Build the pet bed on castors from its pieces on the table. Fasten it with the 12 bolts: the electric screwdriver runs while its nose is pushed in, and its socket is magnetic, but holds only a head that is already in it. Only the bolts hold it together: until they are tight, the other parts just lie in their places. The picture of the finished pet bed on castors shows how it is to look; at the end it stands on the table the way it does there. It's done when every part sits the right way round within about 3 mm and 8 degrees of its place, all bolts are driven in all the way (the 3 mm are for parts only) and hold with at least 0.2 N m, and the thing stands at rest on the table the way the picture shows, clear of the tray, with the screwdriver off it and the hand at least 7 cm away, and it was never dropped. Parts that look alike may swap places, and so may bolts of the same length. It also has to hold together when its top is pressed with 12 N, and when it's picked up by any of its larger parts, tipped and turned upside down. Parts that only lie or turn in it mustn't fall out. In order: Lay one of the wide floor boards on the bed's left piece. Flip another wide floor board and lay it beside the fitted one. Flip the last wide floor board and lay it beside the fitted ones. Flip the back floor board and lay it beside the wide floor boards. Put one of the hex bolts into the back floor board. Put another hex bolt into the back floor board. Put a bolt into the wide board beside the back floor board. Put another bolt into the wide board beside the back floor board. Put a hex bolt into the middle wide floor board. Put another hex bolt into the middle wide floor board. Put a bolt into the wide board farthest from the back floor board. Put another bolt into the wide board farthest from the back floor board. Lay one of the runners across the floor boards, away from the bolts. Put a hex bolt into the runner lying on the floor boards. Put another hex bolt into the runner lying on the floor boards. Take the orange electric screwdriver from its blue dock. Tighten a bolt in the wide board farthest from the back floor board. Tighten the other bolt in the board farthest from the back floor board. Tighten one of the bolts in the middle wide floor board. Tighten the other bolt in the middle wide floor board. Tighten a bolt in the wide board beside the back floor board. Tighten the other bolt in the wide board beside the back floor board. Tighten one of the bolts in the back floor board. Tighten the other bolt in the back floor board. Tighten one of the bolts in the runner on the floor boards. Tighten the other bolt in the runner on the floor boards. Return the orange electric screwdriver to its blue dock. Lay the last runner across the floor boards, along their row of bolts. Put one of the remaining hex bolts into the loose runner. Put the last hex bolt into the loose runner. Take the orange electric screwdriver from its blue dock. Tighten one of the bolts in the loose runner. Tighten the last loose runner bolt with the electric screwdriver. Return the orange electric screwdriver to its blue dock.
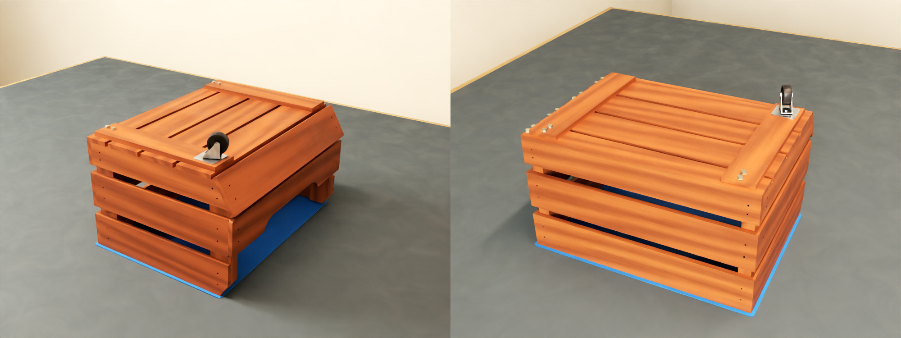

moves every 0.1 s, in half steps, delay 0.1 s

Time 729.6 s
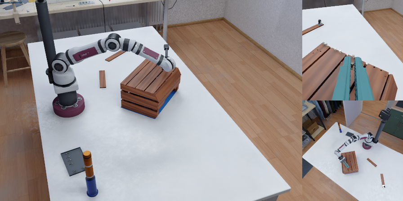C538 R524738649493543590600508504006

R515518545523488487500
R507522521516492492500
R499524507
R499516502
R500508500500500500500
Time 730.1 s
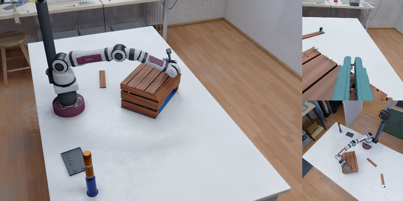C538 R526742657488531594599500512006

R500502500
hold
hold
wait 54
R500502500
hold
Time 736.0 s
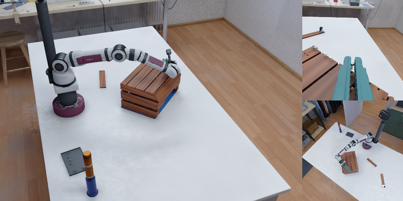C538 R526743657488531594599500512006

R501504498
R501504498
R501504498
R500504500
hold
